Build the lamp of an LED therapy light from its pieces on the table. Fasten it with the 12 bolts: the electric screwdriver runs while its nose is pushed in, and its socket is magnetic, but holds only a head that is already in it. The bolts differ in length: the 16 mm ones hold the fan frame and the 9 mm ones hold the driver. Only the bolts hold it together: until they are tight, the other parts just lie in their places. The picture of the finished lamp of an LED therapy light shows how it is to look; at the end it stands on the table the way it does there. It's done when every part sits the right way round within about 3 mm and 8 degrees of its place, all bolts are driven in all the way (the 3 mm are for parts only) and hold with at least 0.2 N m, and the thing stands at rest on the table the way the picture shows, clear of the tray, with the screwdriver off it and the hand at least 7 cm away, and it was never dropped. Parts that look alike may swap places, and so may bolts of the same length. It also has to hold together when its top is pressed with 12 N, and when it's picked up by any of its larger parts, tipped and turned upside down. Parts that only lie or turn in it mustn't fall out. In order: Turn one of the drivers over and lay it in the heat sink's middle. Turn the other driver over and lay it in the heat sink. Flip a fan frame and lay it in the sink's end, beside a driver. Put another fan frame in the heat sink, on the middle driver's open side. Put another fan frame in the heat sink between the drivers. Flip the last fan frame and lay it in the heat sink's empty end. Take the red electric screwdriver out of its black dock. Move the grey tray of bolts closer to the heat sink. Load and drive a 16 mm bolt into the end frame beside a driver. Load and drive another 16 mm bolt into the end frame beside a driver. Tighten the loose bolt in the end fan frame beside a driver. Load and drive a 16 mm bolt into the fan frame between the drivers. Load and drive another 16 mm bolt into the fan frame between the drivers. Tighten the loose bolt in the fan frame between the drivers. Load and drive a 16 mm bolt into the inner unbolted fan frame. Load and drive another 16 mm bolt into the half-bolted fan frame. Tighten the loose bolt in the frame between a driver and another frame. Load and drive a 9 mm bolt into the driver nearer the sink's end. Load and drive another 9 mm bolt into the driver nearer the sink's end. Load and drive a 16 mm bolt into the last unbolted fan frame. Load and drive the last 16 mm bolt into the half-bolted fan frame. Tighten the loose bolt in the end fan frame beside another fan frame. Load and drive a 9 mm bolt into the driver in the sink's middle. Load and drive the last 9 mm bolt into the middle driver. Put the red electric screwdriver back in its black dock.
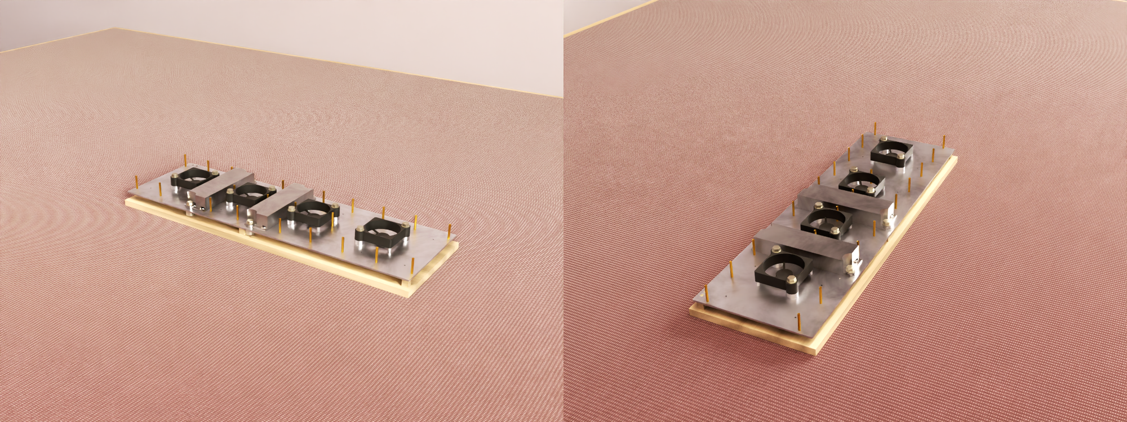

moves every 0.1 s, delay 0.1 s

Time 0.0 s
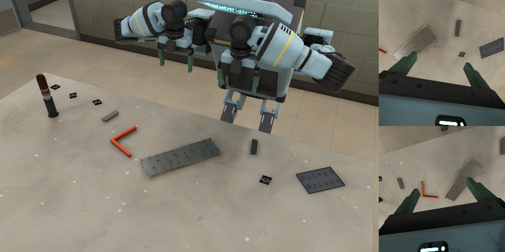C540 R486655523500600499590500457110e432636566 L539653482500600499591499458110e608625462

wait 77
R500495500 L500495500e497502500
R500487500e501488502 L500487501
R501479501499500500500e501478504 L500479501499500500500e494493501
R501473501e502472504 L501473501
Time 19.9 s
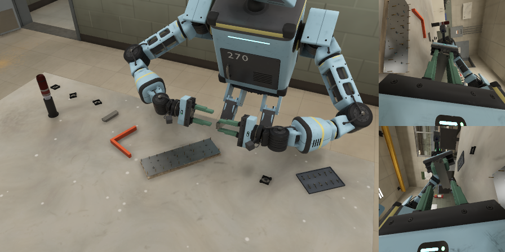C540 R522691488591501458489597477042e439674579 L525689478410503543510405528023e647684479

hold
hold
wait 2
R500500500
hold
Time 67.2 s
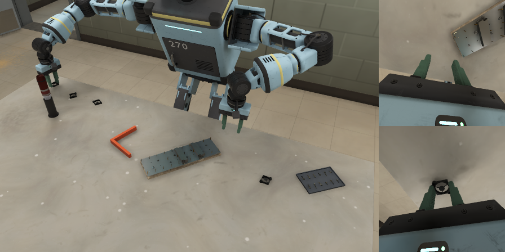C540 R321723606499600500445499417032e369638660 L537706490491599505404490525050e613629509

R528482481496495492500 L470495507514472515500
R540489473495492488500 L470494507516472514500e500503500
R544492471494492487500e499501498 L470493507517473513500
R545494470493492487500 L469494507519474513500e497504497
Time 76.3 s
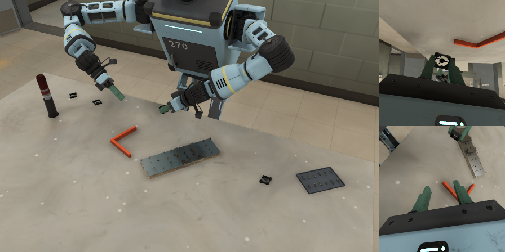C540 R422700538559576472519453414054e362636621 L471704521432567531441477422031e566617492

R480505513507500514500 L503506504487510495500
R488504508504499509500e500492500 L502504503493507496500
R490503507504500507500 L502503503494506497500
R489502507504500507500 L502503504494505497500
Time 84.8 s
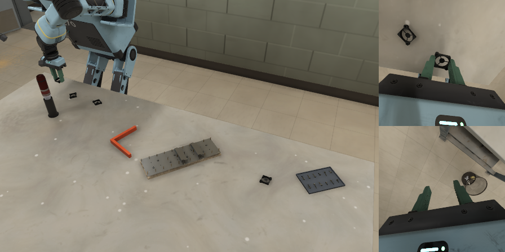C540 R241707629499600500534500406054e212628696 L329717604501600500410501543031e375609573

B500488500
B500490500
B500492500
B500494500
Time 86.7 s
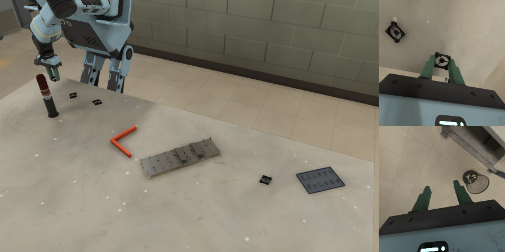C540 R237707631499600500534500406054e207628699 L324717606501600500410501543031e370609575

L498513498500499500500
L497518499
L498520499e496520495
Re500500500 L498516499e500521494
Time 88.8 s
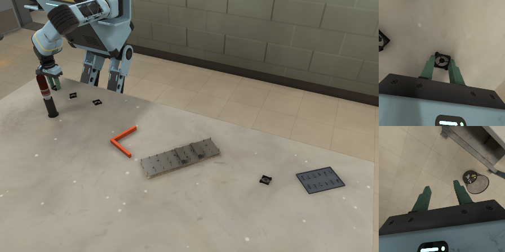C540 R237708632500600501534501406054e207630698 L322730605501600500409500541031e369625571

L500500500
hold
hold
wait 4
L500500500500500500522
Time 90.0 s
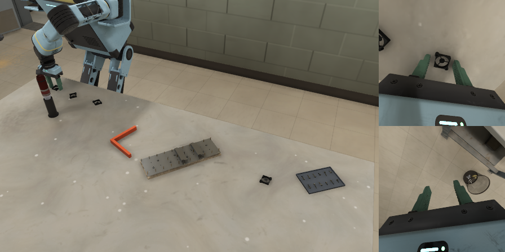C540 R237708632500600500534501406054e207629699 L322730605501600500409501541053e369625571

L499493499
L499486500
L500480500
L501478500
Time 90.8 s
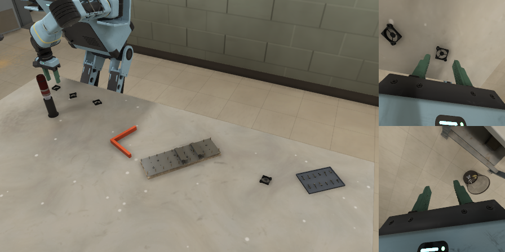C540 R237708632500600500534501406054e207629699 L322719605501600500409501541053e373617571

hold
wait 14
L500503500
L500508500
L500514500499501500500
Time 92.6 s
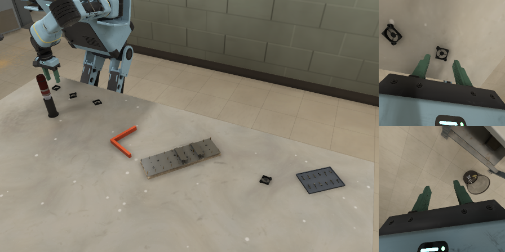C540 R237708632499600500534501406054e207629699 L322720605501600500409501541053e372618571

L501517501e493508501
L501517501
L500515501
L500512500
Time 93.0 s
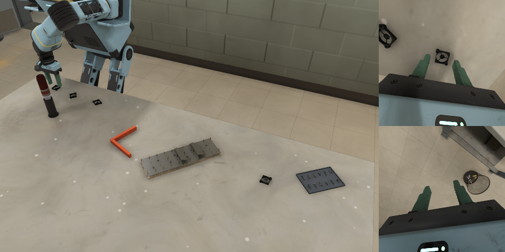C540 R237708632500600500534501406054e207630699 L322727605501600499409501542053e369623571

L500509500
L500506500
hold
hold
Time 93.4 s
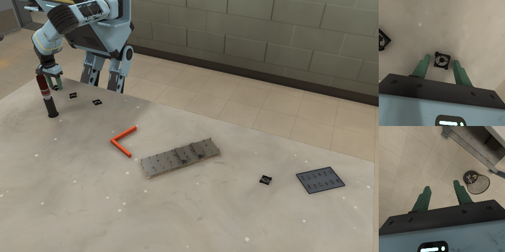C540 R237708632500600500534501406054e207630699 L322730605501600499409501542053e369625571

L500500500500500500460
L500500500500500500460
L500500500500500500460
L500500500500500500463
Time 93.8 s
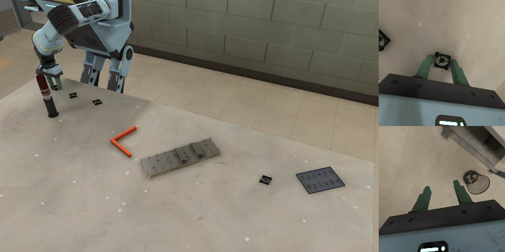C540 R237708632500600500534501406054e207630699 L322730605501600499409501542032e369625571

hold
hold
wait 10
L500493500
L501484500
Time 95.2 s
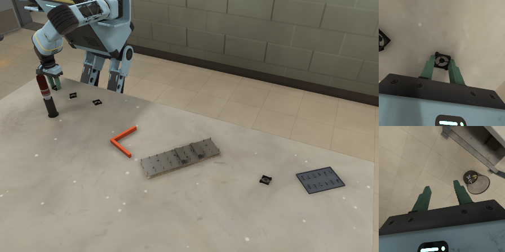C540 R237708632500600500534501406054e207630699 L322729605501600499409501542031e369624571

L501475500e508480501
Re500498500 L500468500
R500500499 L499461500
L501456501e517472503
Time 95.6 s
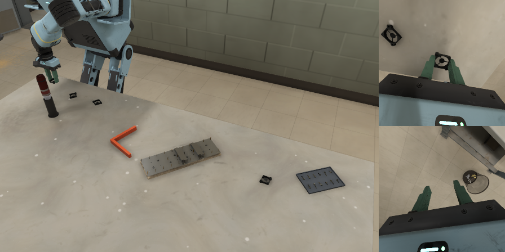C540 R237708632500600501534501406054e207629698 L323716605501600499409501542031e373615571

Re500500501 L499447497500502500500
L501449495501504500500e523472504
Re501494499 L500458480500512500500
L504478465501521499500e530503492
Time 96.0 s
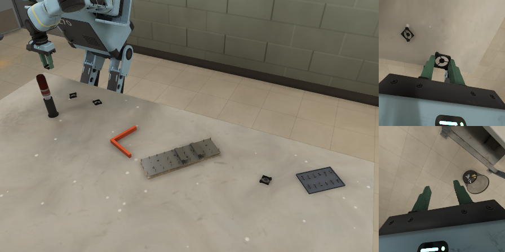C540 R237708632500600501534501406054e207630699 L323696602501600499413501550031e383602573

Re500496499 L503486454500527500500
L507498453501530499500
L503496454500528500500
L503504461500524499500
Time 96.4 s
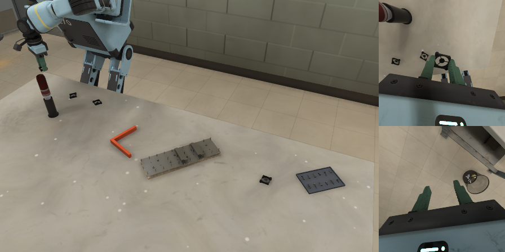C540 R237708631499600500534501406054e207629698 L324692582501600501441500581031e394607568

L501500470499518500500
L501499481500512500500
L500500490500507500500
hold
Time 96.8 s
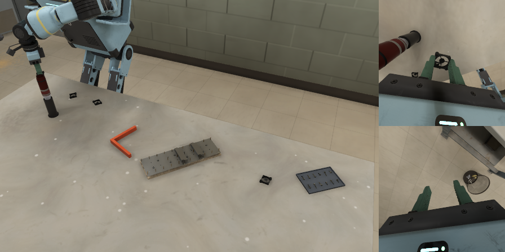C540 R237708631499600500534501406054e207629698 L325692572501600500458500591031e397610567

hold
hold
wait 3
B500502500
B500504500
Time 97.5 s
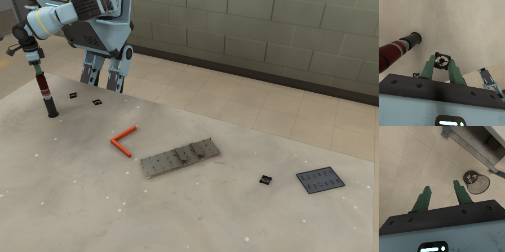C540 R237708631500600500534501406054e207629698 L325692572501600500459500591031e397610567

B500506500
B500507500
B500509500
B500511500
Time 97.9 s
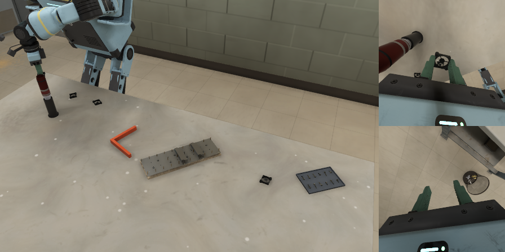C540 R239708630500600500534501406054e210629697 L327692571501600500459500591031e399610565

B500512500
B500514501
B500516501
B500517500
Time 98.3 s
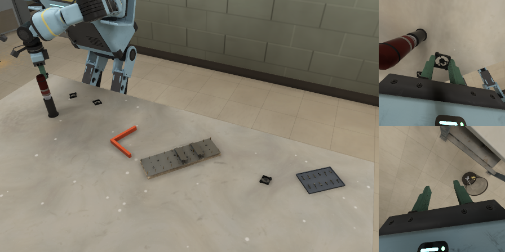C540 R244708628500600500534501406054e215629694 L332692569501600500458500591031e405610563

B500519500
B499521500
B499522500
B500523500
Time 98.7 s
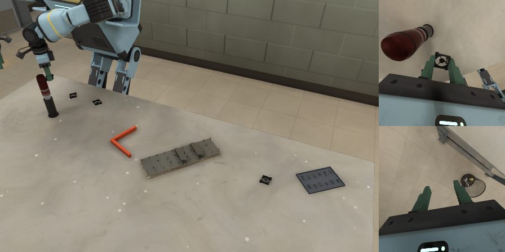C540 R252708624500600500534501406054e224629691 L340692565501600500458500591031e413610559

B500525501
L500500499 B500526501
B500528500
B500529500
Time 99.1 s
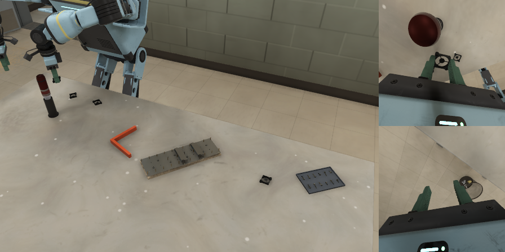C540 R262708619500600500534501406054e234629686 L350692560501600500458500591031e424610554

B499530500
B499531501
B500532501
B500533500
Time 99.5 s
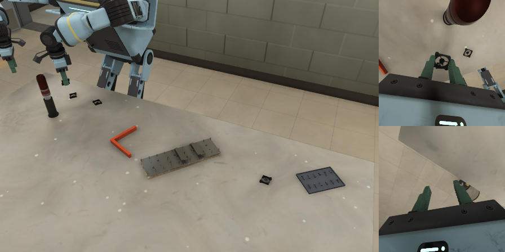C540 R274708614500600500534501406054e246629680 L363691555501600500458500591031e436610549

B500535500
B500536501
B500536501
B499537500
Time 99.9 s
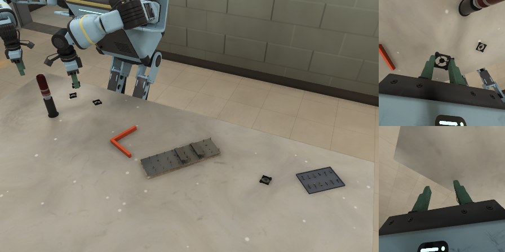C540 R288708607499600500534501406054e260629673 L377692548501600500458500591031e450610543

B499538500
B500538501
B500539501
B500540500
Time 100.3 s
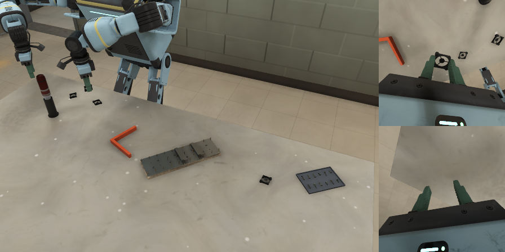C540 R303708600499600500534501406054e275629666 L392691542501600500458500591031e466610536

B499540500
B499540501
B500540501
B500541500
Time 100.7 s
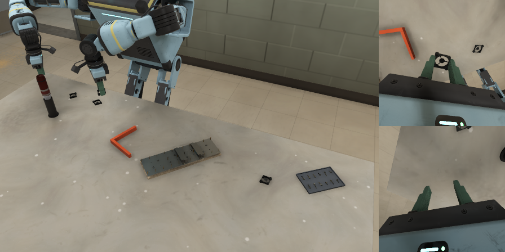C540 R319708593499600500535501406054e291629658 L408691534501600500458500591031e482610529

B500541500
B499541501
B499541501
B500541501
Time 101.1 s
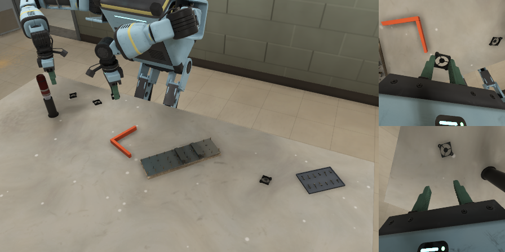C540 R336708585499600500535501406054e308629651 L424692527501600500458500591031e499610521

B500541500
B500541500
B499540500
B499540501
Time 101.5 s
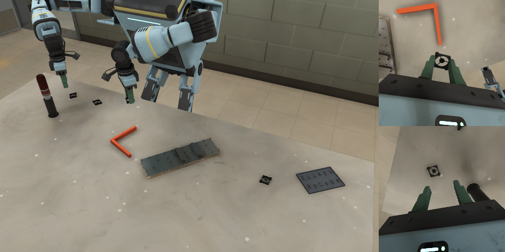C540 R352708578499600500535501406054e324629643 L441692519501600500457500591031e515610514

B500539501
L500500500 B500539501
B500538500
B500537500
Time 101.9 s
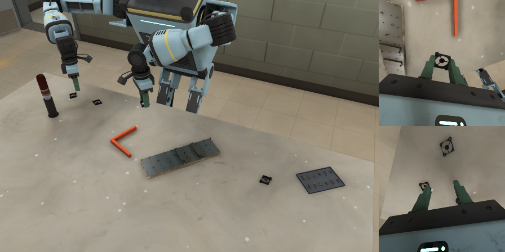C540 R368708570500600501535501406054e339629636 L457692512501600500457500590031e531610507

B499537501
B499536501
B500535500
B500534500
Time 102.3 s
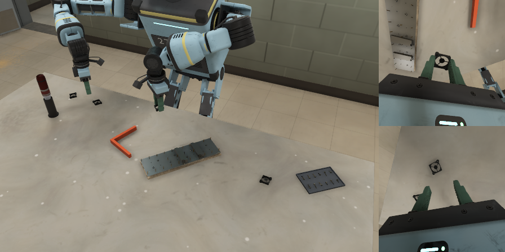C540 R383708564499600500535501406054e354629630 L472691506501600500457500590031e545610501

B500533501
B500532501
B499531500
B499530500
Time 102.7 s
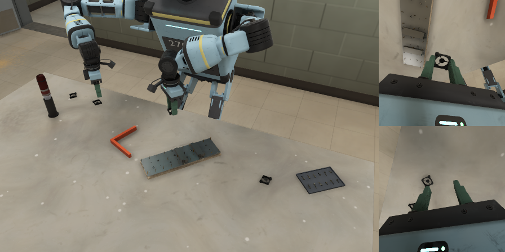C540 R396708558499600500535501406054e366629624 L485692500501600500457500590031e558610495

B500528500
B500527501
B500526501
B500524500
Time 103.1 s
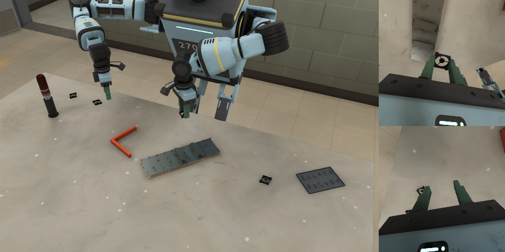C540 R407708553499600500535501406054e377629619 L496692495501600500457500590031e569610490

B500523500
B500521500
B500520500
B499518500
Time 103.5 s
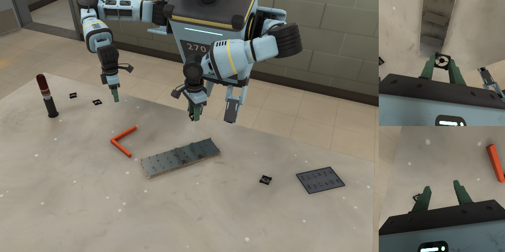C540 R416708549499600500535501406054e386629615 L505692491501600500457500590031e578610487

B499517501
B500515501
B500513500
B500512500
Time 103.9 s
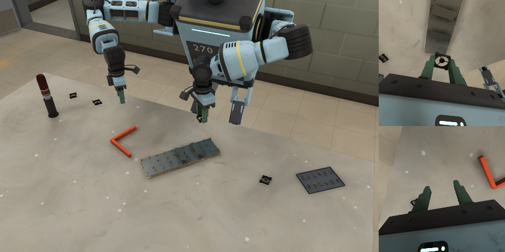C540 R423708546499600500536501407054e392629612 L512691488501600500457500590031e584610484

B500510500
B500508500
B500507500
B500505500
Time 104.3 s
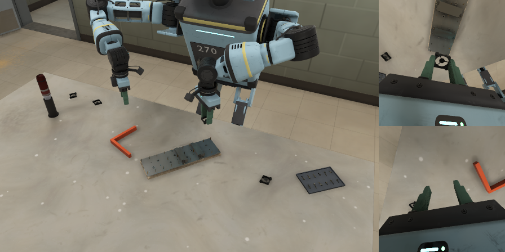C540 R426708544499600500536501407054e396629610 L515692487501600500457500590031e588610483

B500503500
hold
hold
hold
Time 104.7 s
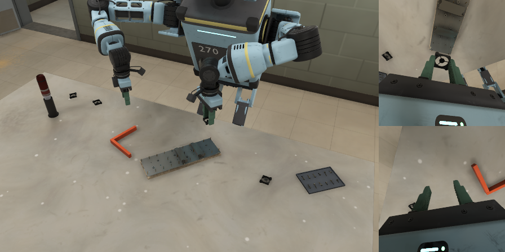C540 R427708544499600500536501407054e396629610 L516692486501600500457500590031e588610482

hold
hold
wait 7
L500504500
L499513500
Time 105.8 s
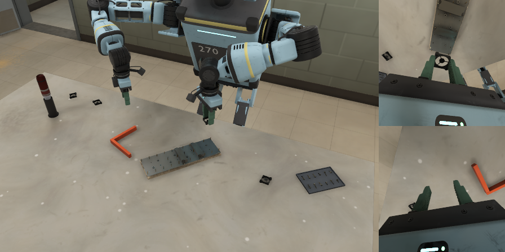C540 R427708544499600500536501407054e396629610 L516692486501600500457500590031e588611482

L499525500
L499538500
L499545500
L498544500499501501500
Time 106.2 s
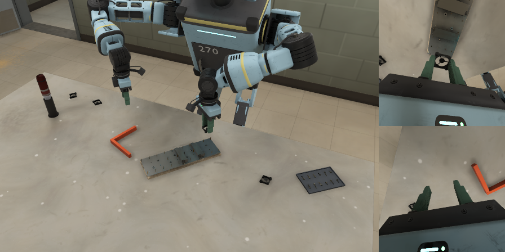C540 R427708544499600500536501407054e396629610 L516707486502600501457500590031e585619480

L498536500e490517498
L499523500
L500512499
L500506499
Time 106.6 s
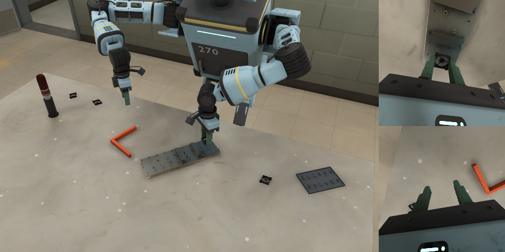C540 R427708544500600500536501407054e396629610 L515718486501600499458501591031e582625480

L500505499
hold
L500501500
hold
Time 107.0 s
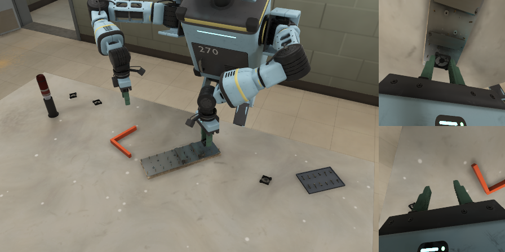C540 R427708544499600500536501407054e396629610 L515719486501600499458501591031e582626480

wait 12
L499502500
L498504499501500501500
L497505498501500502500
L497504498501500502500
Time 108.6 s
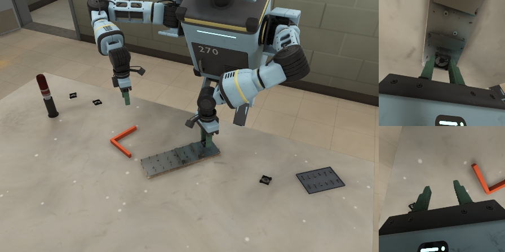C540 R427708544499600500536501407054e396629610 L514721486499600500457499591031e582627479

L498505499
L499505500500500501500
L500506500
L500506500
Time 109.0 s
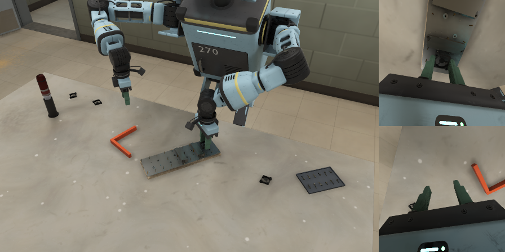C540 R427708544499600500536501407054e396629610 L514723485498600501458498591031e582629479

L500506500
L500505500
L500506500
L500506500
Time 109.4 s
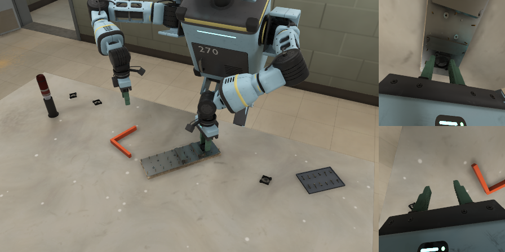C540 R427708544499600500536501407054e396629610 L514726485498600501458498591031e581630479

L500504500
L500503500
hold
L500500500
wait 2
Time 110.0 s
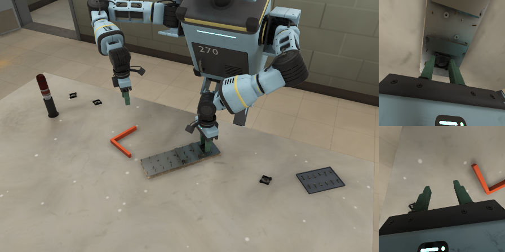C540 R427708544500600500536501407054e396629610 L514726485498600501458498591031e581631479

hold
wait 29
L500501500500500500515
L500501500500500500507
hold
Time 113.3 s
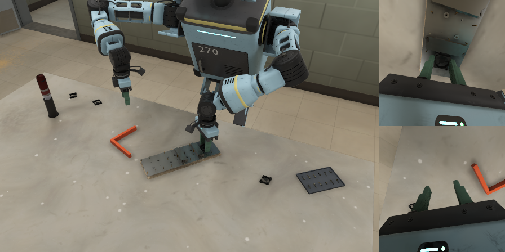C540 R427708544499600500536501407054e396629610 L514726485498600501458498591047e581631479

R497501502500503500500 L500495500
R492502505500508500500 L500486500
R483504511500516500500 L504480499
R474507517500525500500 L510479499
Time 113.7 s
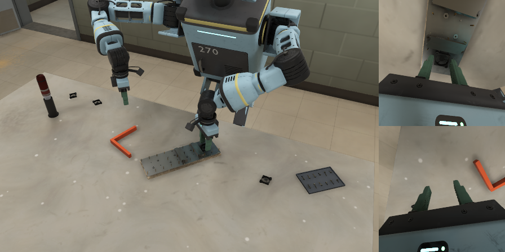C540 R423709546500600500523501403054e396631614 L515721485498600501458498591038e583628479

R467509521500532500500 L522482497500500499500
R463510523500535501500 L536487495
R460510525500537501500 L545491493e542489501
R459510525500538500500 L547492492500500499500
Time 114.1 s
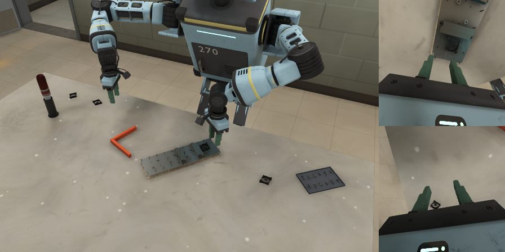C540 R408713556499600501472500404054e397636629 L528715483498600500458499591038e597623479

R460510524500537500500 L547492493
R462510523500535501500 L546492492500500499500e551504508
R467509520500530501500 L546494492
R474507516500525500500 L546494492500500499500e550510514
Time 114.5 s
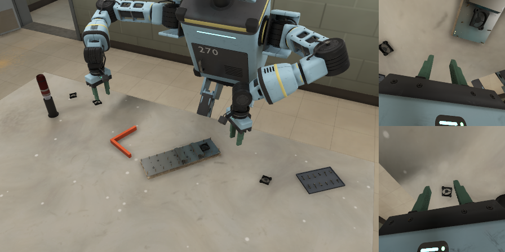C540 R391717566500600500428500431054e400639639 L549712480499600500458499591038e619623483

R481505511500518500500 L546492492
R487504507500512501500 L547493492500500498500
R493502504500507501500 L544494492
L537494494
